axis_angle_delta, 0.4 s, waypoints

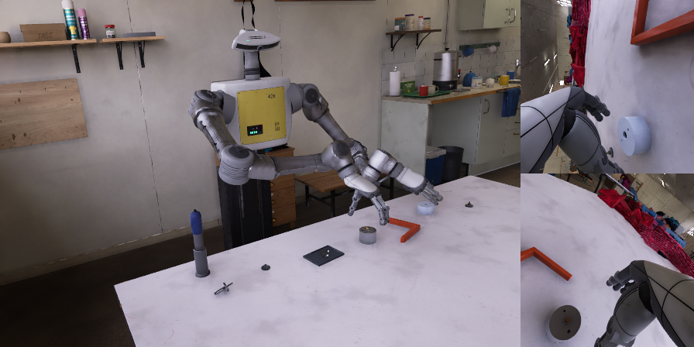R 630 107 875, 1 0 -100, 94 34 1, 104, tips 9 -10 133, 25 112 135, 6 113 135, -11 113 131. L 543 485 827, 3 71 -70, -100 1 -3, 85, tips 10 0 134, 26 -101 136, 7 -101 135, -11 -43 71. Base. Camera 1575 -759 1427, -85 43 -29, 47 88 -7

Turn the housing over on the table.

right position: 0.0 0.0 0.0; thumb: 0.0 0.0 0.0; index: 0.0 0.0 0.0; middle: 0.0 0.0 0.0; ring: 0.0 0.0 0.0
left position: 0.0 -0.2 -4.5; gripper: 8.4; thumb: 0.0 -0.1 0.0; index: 0.0 0.0 0.0; middle: 0.0 0.0 0.0; ring: 0.0 0.0 0.0
base: 0.0 0.0 0.0
